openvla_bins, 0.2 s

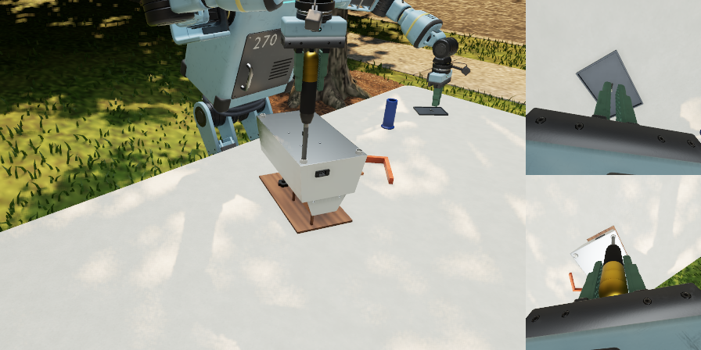R 90 -177 818, -2 86 50, -99 4 -10, 31. L 675 -283 1647, 3 88 47, -66 37 -66, 9. Base. Camera 620, 1 -86 -51

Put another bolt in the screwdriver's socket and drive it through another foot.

128 129 128 128 128 128 0 128 128 128 128 128 128 22 128 128 128
